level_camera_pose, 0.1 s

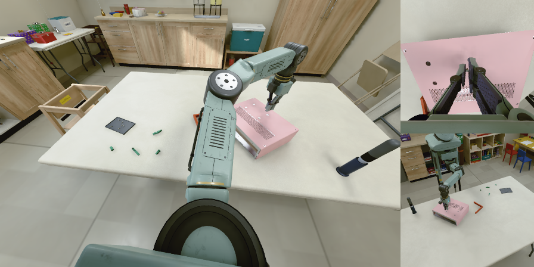R 355 426 556, 3 100 1, 38 0 -93, 5. Base. Camera 574, 0 75 66, 100 0 0
R589607389503600501538500407005 B500500500

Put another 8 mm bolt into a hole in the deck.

R590608388501600500538500408000
